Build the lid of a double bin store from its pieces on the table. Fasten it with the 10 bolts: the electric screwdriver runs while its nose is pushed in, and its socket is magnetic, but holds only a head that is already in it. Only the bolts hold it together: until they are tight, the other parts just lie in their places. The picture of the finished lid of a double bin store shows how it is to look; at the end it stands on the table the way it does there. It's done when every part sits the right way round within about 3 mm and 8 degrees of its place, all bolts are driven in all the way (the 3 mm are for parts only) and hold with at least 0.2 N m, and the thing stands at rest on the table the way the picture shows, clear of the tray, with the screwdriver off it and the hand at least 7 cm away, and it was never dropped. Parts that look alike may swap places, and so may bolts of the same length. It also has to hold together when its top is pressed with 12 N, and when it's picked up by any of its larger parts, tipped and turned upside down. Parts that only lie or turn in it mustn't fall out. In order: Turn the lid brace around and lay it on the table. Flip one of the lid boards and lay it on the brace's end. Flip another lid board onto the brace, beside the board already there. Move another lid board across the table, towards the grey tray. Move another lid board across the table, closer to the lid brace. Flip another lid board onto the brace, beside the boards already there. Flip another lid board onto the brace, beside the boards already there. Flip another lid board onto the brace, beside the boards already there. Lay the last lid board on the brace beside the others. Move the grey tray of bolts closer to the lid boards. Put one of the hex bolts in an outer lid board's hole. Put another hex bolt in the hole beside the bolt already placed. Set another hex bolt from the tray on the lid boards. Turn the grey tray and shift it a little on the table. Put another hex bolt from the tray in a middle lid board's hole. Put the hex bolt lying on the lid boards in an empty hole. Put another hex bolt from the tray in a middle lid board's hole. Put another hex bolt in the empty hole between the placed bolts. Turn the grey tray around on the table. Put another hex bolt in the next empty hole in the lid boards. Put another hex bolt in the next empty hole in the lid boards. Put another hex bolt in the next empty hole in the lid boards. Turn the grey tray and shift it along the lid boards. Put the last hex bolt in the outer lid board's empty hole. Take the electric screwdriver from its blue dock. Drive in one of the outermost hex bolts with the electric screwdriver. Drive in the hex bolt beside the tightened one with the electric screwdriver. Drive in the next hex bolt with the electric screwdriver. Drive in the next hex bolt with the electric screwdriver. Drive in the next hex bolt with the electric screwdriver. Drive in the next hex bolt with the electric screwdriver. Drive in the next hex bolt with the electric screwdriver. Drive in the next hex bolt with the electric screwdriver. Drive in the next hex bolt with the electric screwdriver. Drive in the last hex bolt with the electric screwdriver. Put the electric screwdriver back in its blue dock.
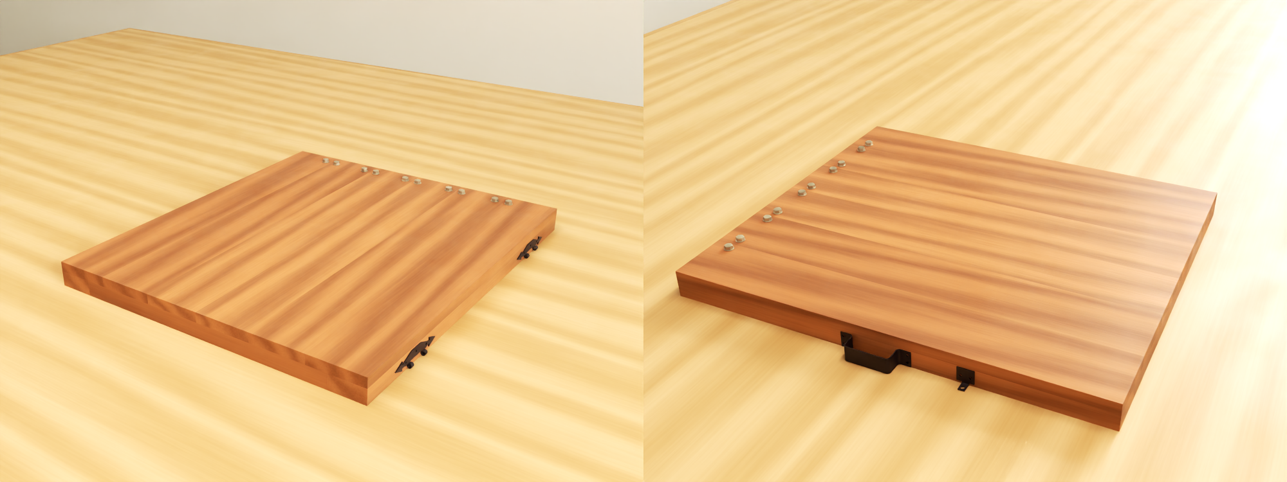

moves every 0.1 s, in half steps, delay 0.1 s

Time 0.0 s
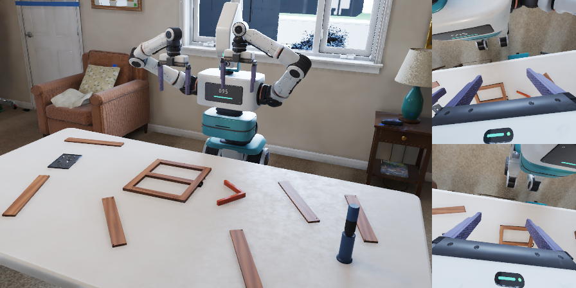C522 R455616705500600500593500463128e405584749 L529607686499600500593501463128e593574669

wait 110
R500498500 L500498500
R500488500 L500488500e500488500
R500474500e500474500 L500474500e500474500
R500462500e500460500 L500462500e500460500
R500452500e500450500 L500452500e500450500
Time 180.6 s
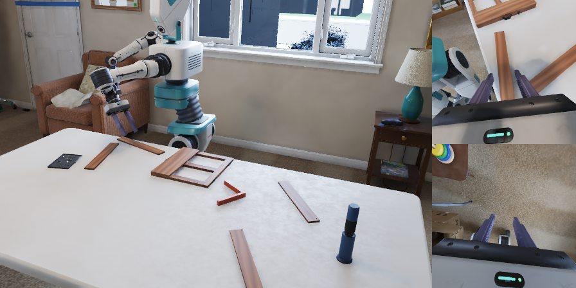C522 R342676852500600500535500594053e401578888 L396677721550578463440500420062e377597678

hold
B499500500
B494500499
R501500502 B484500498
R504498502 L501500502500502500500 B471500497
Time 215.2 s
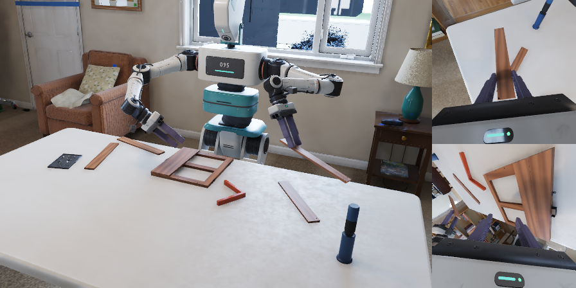C522 R467659648582557499460558571066e413600721 L583643611533583456435486426044e631595669

R508458493510520444500 L400484541506502526500e467494472
R507460491508520447500 L402484540506502526500
R501460493508518447500 L407484536505500524500
R499458492508518447500 L407488536505500524500
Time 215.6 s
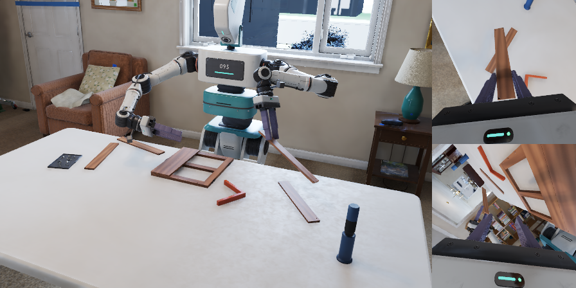C522 R468649646597520488497562578066e412613725 L561639620516590459437477426044e623594663

R499462492511520448500 L403492538505502524500
R497468493510516455500e503536523 L402488540506502526500
R498478496505512470500 L403480542507502527500
R501488497502506484500 L405472543506502530500
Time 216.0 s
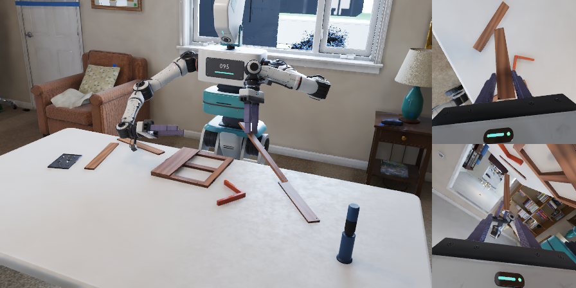C522 R468642644596486475529552581066e413622730 L539637628499593464442470425044e614595658

L409466548506502530500
L409462548508502529500
R500500500500500500500 L410460543508502529500e464494487
L409456542506502530500
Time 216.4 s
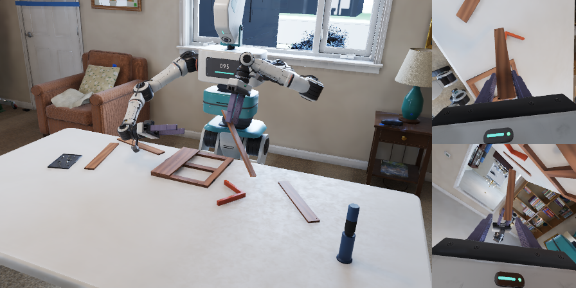C522 R468641644595482473532550580066e413624731 L519629639477592469449461423044e605595654

L410452543506502530500
L412452545508502529500
L419458544508502529500
L419460546505502528500
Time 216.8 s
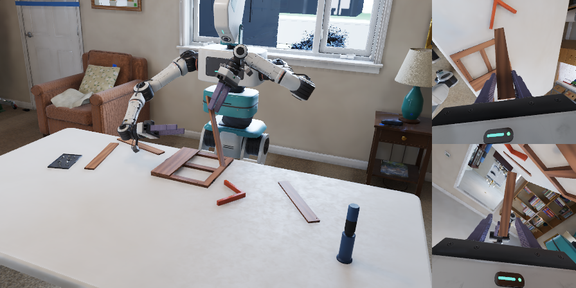C522 R468641644595482473532550580066e413624731 L499619648457586474457455421044e595594651

L415456546505502528500
L425460539506500526500
L448474526505500517500
L471486514502502510500
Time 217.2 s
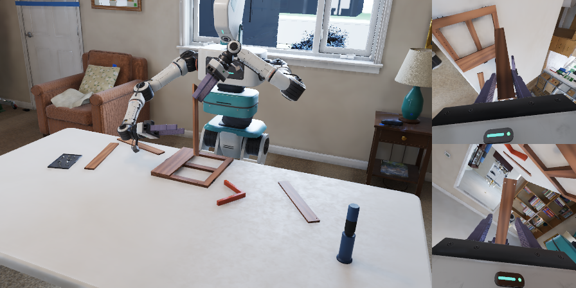C522 R468641644595482473532550580066e413624731 L482610658441578478466451419044e585594650

L489494505
L499500503499500503500
hold
hold
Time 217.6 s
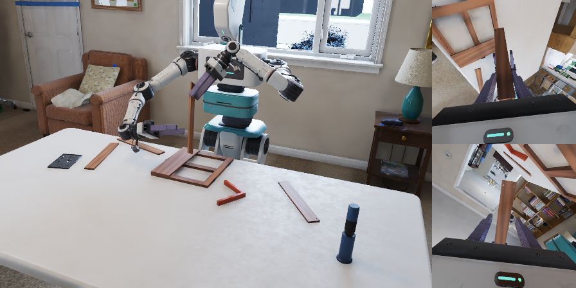C522 R468641644595482473532550580066e413624731 L480609659438576479467450420044e583595650

hold
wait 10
R506500500
R514498498
R526496494
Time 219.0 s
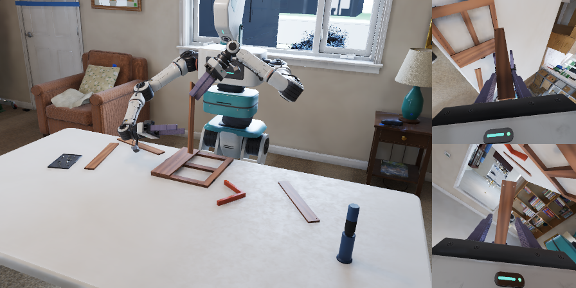C522 R468641644595482473532550580066e413624731 L480609659438576479467450420044e583595650

R536494487
R540494488
R535494490
R523498493
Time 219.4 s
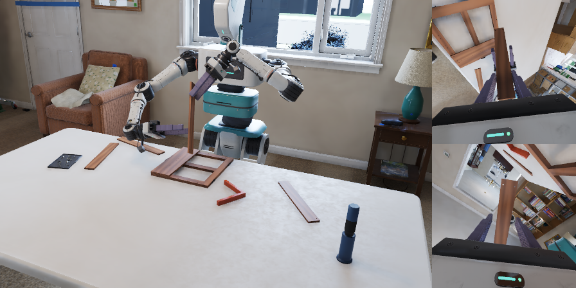C522 R475640642595482474532550580066e414624730 L480609659438576479467450420044e583595650

R516498496
R508498499
hold
R500500500
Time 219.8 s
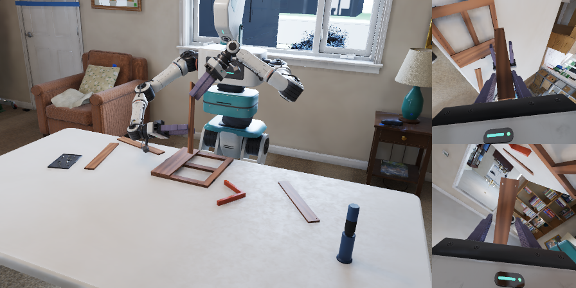C522 R479639641595482473532550580066e415625729 L480609659438576479467450420044e583595650

R500500500500500500465
hold
hold
hold
hold
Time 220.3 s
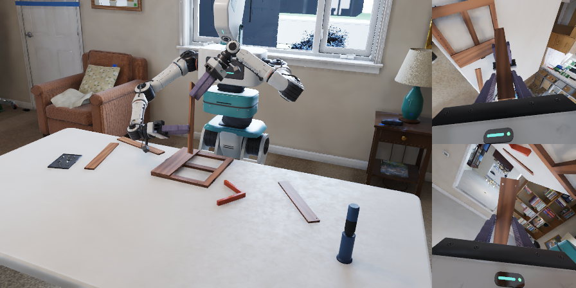C522 R479639641595482473532550580044e415625729 L480609659438576479467450420044e583595650

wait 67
L499500498500500500524
Le504494500
R500500500500500500500e500502500
hold
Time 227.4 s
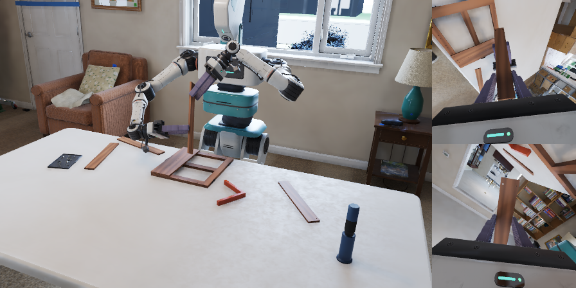C522 R479639641595482473532550580044e415624729 L480609659438576479467451419044e583595650

L500500500
hold
hold
hold
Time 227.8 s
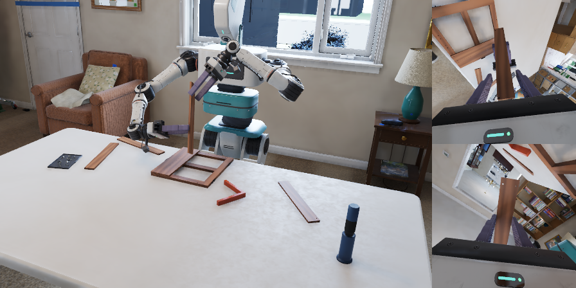C522 R479639641595482473532550580044e415625729 L480609659438576479467451420068e583595650

L503498501
L510488504
L521474509
L533460512500504500500
L539458510501512497500
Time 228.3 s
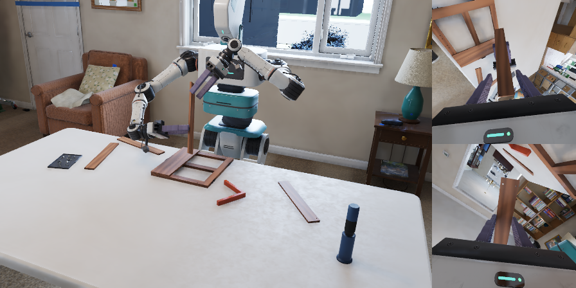C522 R479639641595482473532550580044e415625729 L483605660438576479467451420068e586592650

L530476500500526494500
R503502501501498502500 L520498490498538490500
R503508503505494507500 L511514485499550487500
R508514510508488514500 L509522481498556486500
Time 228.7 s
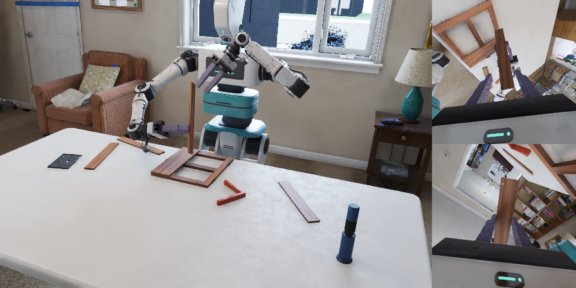C522 R480639641595483474531550581044e415624728 L489601660439579493447452430068e590593650

R516524517512476525500 L511522478498560486500
R519532525517468536500 L512522478498560484500
R518536527515466541500 L514522477496560484500
R514536529511464543500 L520522475497560486500e471476499
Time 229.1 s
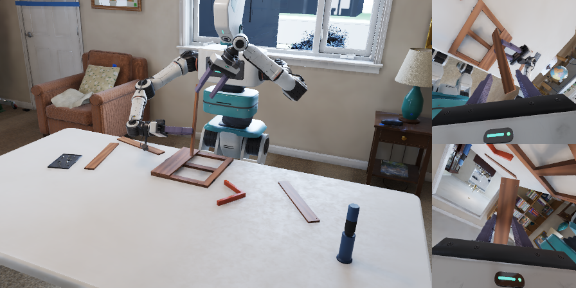C522 R483644644599502489509546589044e417618723 L492605655449585515419459457068e586594650

R514536529508462546500e547450442 L534522473495560487500e491458499
R517538525503462550500 L554518469490560491500e509450501
R517540525499462550500 L572508464488556492500e524450505
R514534524494460548500 L581500465487556495500e531446507
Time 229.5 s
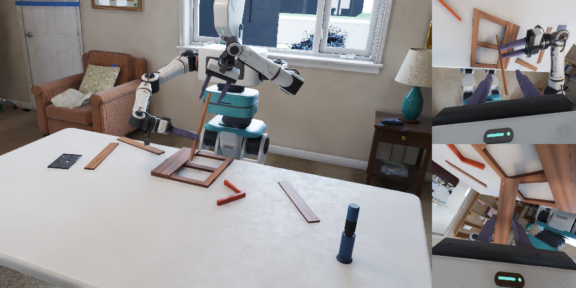C522 R486653651592536517469536588044e427607711 L499610649469590531406467501068e583587650

R511538526489460548500 L587504464485558495500e532452510
R510534524484462545500 L590502461485560495500e531452513
R507536523480462545500 L591500458486560493500e528454515
R508532519476462542500 L591500458484560493500e530454516
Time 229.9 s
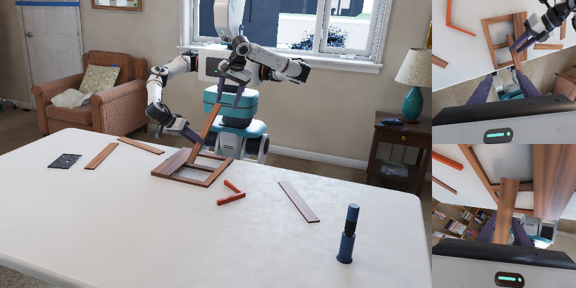C522 R489662657559571538430523568044e438594703 L521611640489594531417474550068e591573653

R509532516474464537500 L588508468485560495500e538460519
R509530511470464532500 L580518480487560499500e548466521
R508528510465464531500 L571530493486560503500e558476526
R510528509462462529500 L564540504487562505500
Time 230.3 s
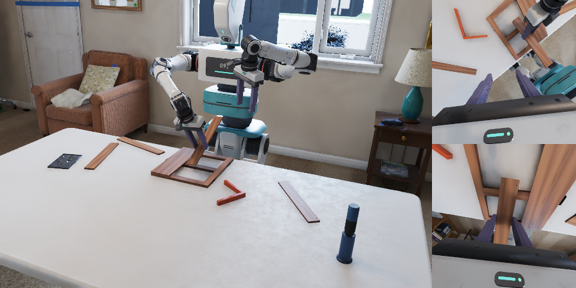C522 R490669660525591531409511540044e440583702 L540614634503597522448482584068e602566657

R512526508460462525500 L557544511488562507500e569516519
R511524506463460520500 L552544516488560507500
R507520506470454512500 L552544516489556509500
R502512506481448506500 L549544514490554508500
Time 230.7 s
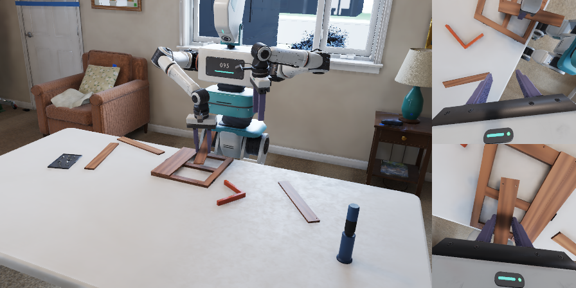C522 R493674661503600509401502513044e442575703 L551622636505599511487489599068e614569661

R496504502492446501500 L545544516490554508500
R494502502497444499500 L541542516490552508500
R494500502500442500500 L531530513493538505500
R493498503502440499500 L519520509496524502500
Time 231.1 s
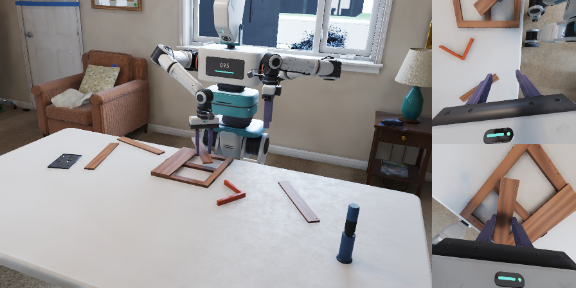C522 R492676662500600500406500466044e440574704 L562633640500600501532499595068e630578670

R493500505502438499500
R493500505500438500500 L501502502500502500500
R492500506501438502500 L500500500
R491500504501438502500
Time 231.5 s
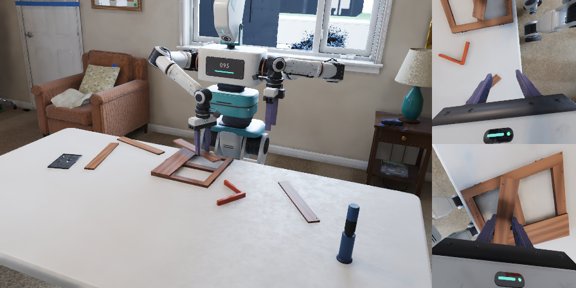C522 R490676663499600500432500426044e437576705 L564635641500600500539500592068e631579671

R493500503500438500500
R491500504500438500500
R491500504500440500500
R493500503500442500500
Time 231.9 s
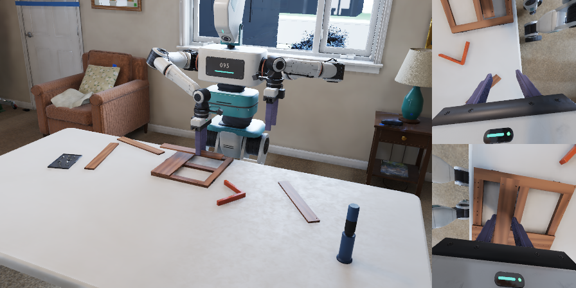C522 R489676663499600500469499405044e435578705 L564635640500600500539500592068e631579671

R493498503501440502500
R494498502501438502500e497498503
R494500502500438500500 Le501496502
R493500503500438500500
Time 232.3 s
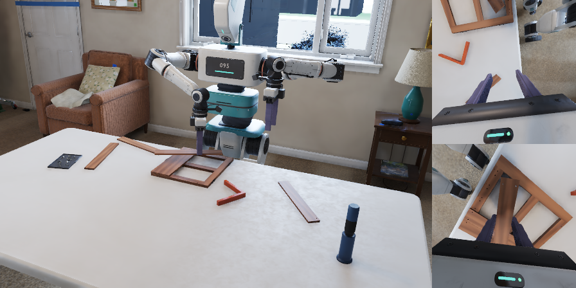C522 R487676664499600499515499401044e433578706 L564635640500600500539500592068e631579671

R491500504500438500500
R491502504501438502500
R493500503501438502500
R493500503500438500500
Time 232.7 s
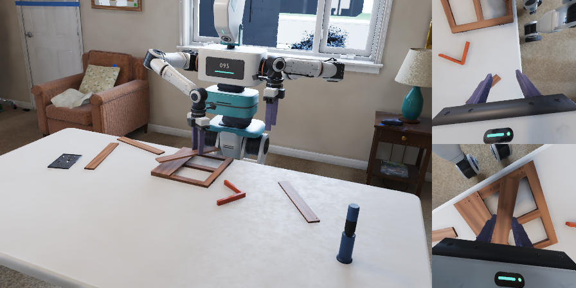C522 R485676665499600499559499419044e431579707 L564635640500600500539500592068e631579671

R491502504500442500500
R493506505500450500500
R498518505500462500500
R501526502500476500500
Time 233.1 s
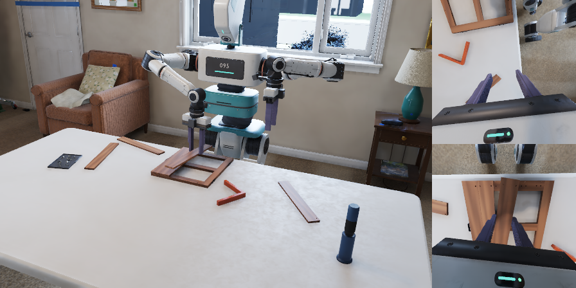C522 R484677666500600499588499452044e429581708 L564635641500600500539500592068e631579671

R499524498
R499516498498498501500
R500508500
R500502500500500500500
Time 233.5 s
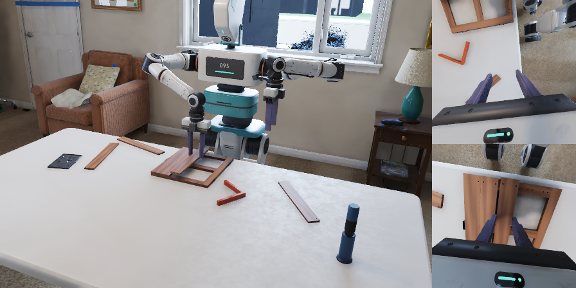C522 R484682666500600498593499462044e429584708 L564635640500600500539500592068e631579671

hold
hold
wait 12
R498502501
R496506502
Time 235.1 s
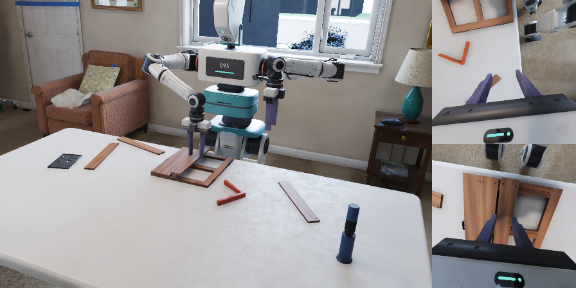C522 R484682666500600498593499462044e429584708 L564635640500600500539500592068e631579671

R494512502503500501500
R492512501
R494508500
hold
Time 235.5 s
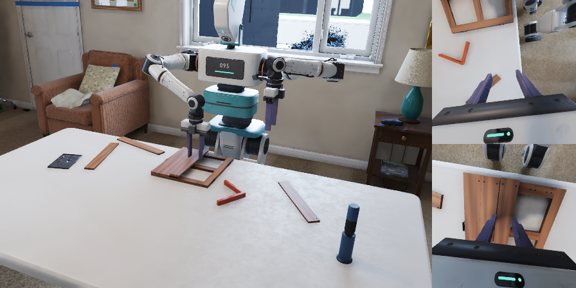C522 R482684666499600500593500462044e429586708 L564635640500600500539500592068e631579671

R498502501
hold
R497500499
hold
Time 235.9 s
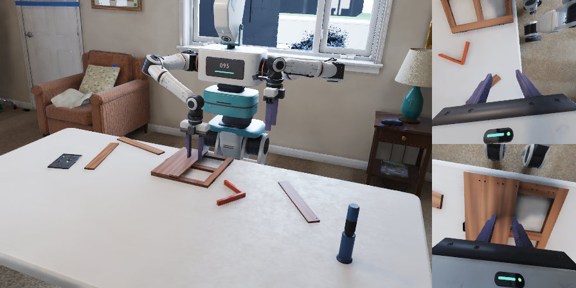C522 R482685666499600500593500462044e428586708 L564635640500600500539500592068e631579671

hold
R500498500500500500514
R500498500500500500509
hold
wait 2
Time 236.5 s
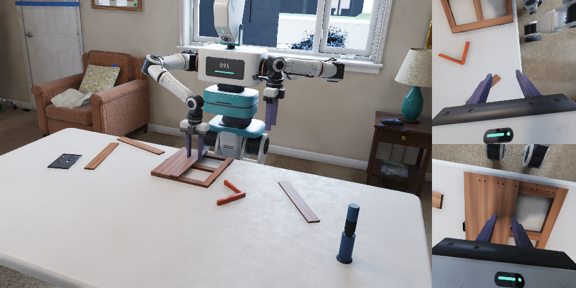C522 R482685666500600500593500462044e428586708 L564635640500600500539500592068e631579671

hold
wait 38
R500492500
R500478500500500500517
R489464505500508500500e489470511
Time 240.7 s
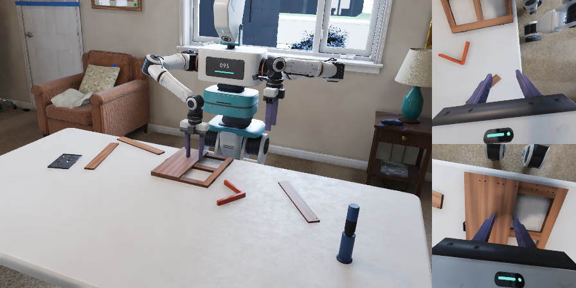C522 R482684666500600500593500462053e428585708 L564635640500600500539500592068e631579671

R474454511500520500500
R449458519500534500500 L500498500
R426470526502550499500
R413478529502560499500
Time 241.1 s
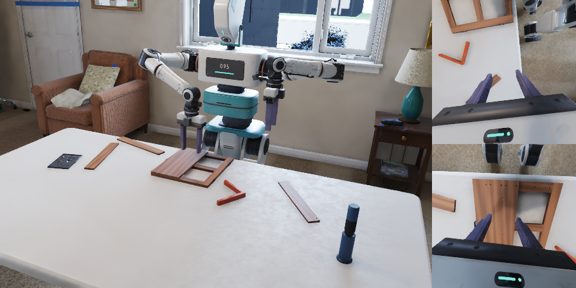C522 R474674669500600499583500444070e419578716 L564635640500600500539500592068e631579671

R411480530500562500500
R414486533500562500500
R417494536503562501500e453486560
R423498538503560501500
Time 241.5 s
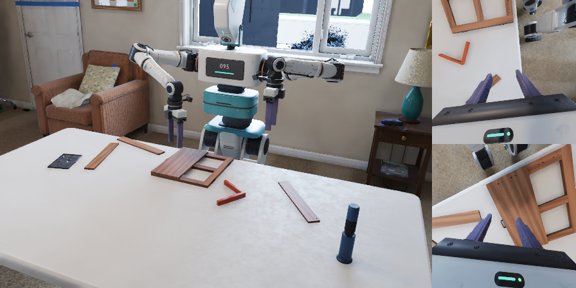C522 R454671676500600499548499412070e407574730 L564634640500600500539500592068e631579671

R428500540500558500500
R429504544500558500500
R431506548502560499500
R436510554503562501500e467518572
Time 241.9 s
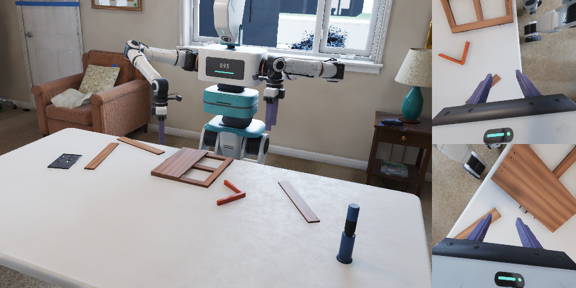C522 R440671684500600499509499400070e400575741 L564635641500600500539500592068e631579671

R440510559501562502500
R443512560500562500500
R446514557500558500500e479532580
R457512543503546501500
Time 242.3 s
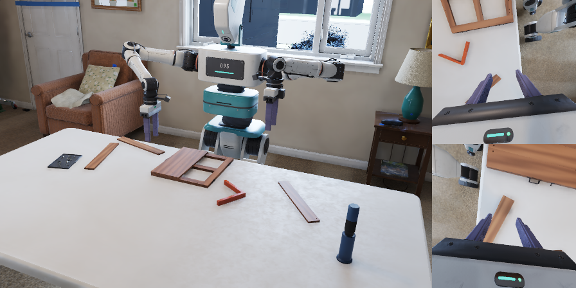C522 R424673698500600499457499410070e392581764 L564634640500600500539500592068e631579671

R469508530503532501500
R483504516501516502500
R493500505500504500500
hold
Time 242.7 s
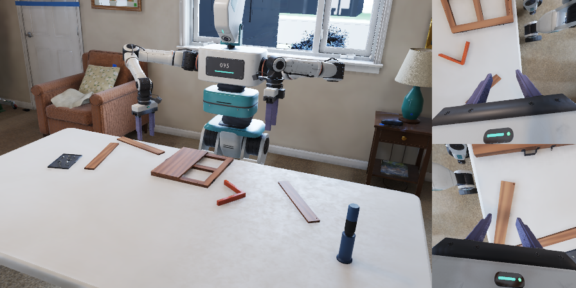C522 R419675704500600500439500420070e391583769 L564635640500600500539500592068e631578671

hold
hold
hold
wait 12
R500506500
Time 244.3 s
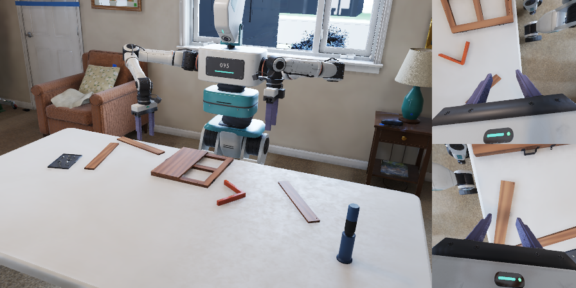C522 R419675704500600500440500420070e391583769 L564635640500600500539500592068e631578671

R500516500
R499530503
R499546503
R499550503
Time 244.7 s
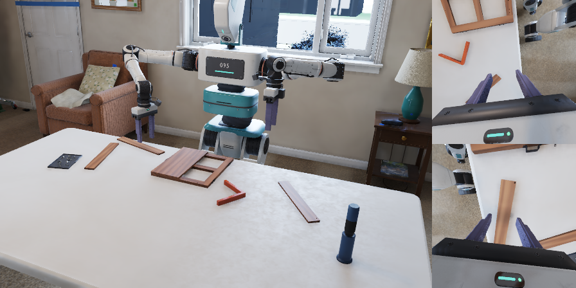C522 R419681704500600500440500420070e391585768 L564634641500600500539500592068e631578671

R498542501e500526494
R500530500
R501518502
R501508502498498501500
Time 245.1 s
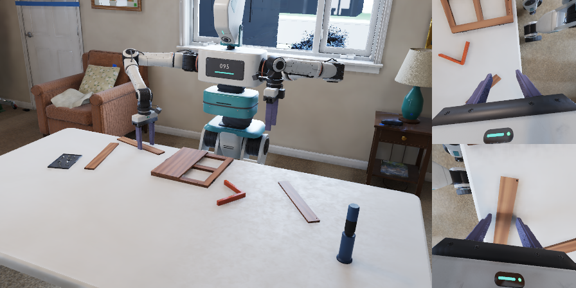C522 R418688704500600500440500420070e391589766 L564635640500600500539500592068e631579671

hold
R500500500500500500500
hold
R500500500500500500461
hold
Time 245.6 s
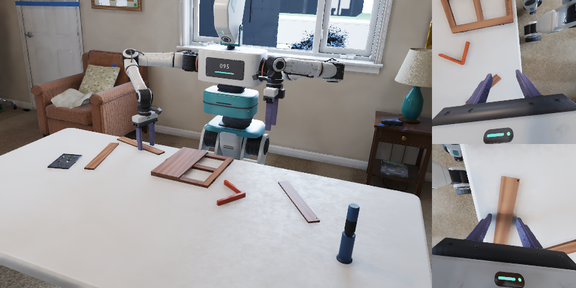C522 R419689704500600500440500420070e391589766 L564635640500600500539500592068e631579671

hold
hold
hold
hold
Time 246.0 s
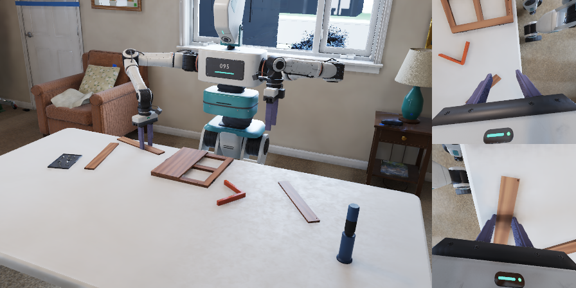C522 R419689705500600500440500420044e391589767 L564635640500600500539500592068e631579671

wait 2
R500498500
R500492500
R499482498
R501470497
R502464499
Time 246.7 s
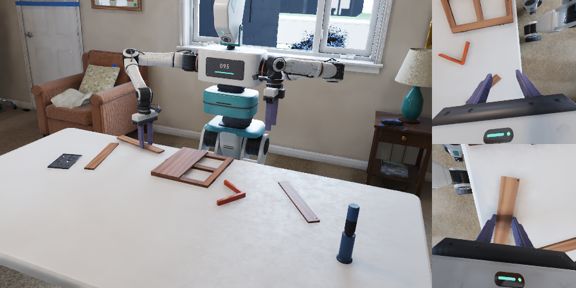C522 R418686704500600500440500420044e391588767 L564635640500600500539500592068e631579671

R501464502
R500470500
R500480500
R501488502
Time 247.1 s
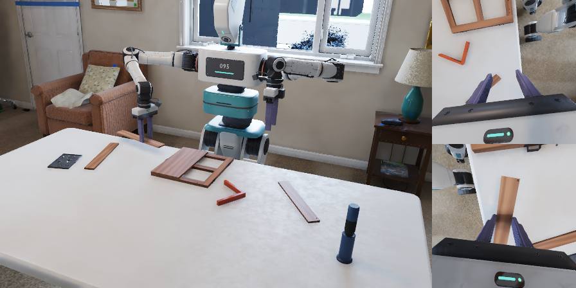C522 R419679704500600499440500420044e391587770 L564635640500600500539500592068e631579671

R501494502
R500498500
hold
hold
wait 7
